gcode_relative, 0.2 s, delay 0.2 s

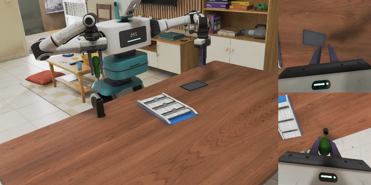R 289 -361 245, 1 -1 -100, -48 -88 0, 35. L 392 332 128, 0 -1 -100, -21 98 -1, 30. Base. Camera 1553 -1097 722, -73 57 -39, 64 77 -7

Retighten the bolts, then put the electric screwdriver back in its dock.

T1 G91 G1 X-0.2 Y-0.8 Z0.0 A0.0 B0.0 C-0.3 S0.0
